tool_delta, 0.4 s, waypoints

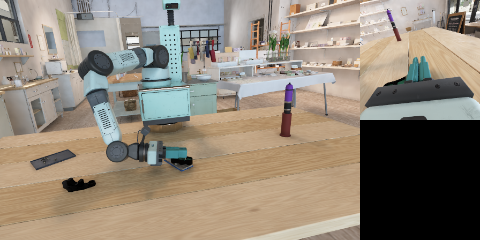R -7 335 697, 99 11 8, 8 0 -100, 7. Camera 392, -2 29 96, 100 6 0

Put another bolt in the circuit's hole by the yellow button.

R498501500500500500497
